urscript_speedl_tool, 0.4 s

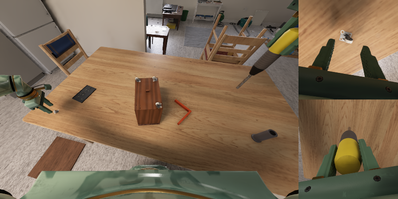R 388 146 301, -9 100 -1, -13 0 99, 37. L -618 530 321, 0 100 0, 45 0 -89, 48. Base. Head 0 54. Camera 587, 0 81 59, 100 0 0

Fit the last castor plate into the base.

speedl(in_tool([0.000, 0.000, 0.000, 0.00, 0.00, 0.00]), a=5) # right
rq_move(255) # right
speedl(in_tool([0.001, 0.002, 0.027, 0.00, 0.00, 0.03]), a=5) # left
rq_move(143) # left
set_base([0.000, 0.000, 0.000])
set_head([0.00, 0.00])
